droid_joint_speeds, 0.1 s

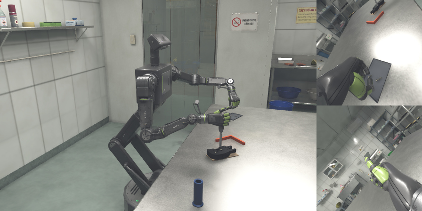R joints 5 15 -8 115 -3 -21 105, 557 -173 237, 72 70 5, 69 -72 12, 0, tips 66 94 80, 22 41 72, 5 40 72, -11 38 70, -28 42 72. L joints 48 57 -40 57 98 -77 -74, 505 461 64, -2 5 -100, -50 86 5, 3, tips 17 -34 107, 18 -60 108, 6 -43 74, -10 -40 66, -21 -39 60. Torso joints 396. Base. Camera 695 -1679 749, -35 89 -30, 93 36 -2

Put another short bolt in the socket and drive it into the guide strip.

[0.00, 0.00, 0.00, 0.00, 0.00, 0.00, 0.00, 1.00, 0.000, 0.000, 0.000, 0.000, 0.000, 0.000, 0.000, 0.000, 0.000, 0.000, 0.000, 0.000, 0.000, 0.000, 0.000, 0.00, 0.00, 0.00, 0.00, 0.00, 0.00, 0.00, 0.96, 0.000, 0.000, 0.000, 0.000, 0.000, 0.000, 0.000, 0.000, 0.000, 0.000, 0.000, 0.000, 0.000, 0.000, 0.000, 0.000, 0.000, 0.000, 0.00]
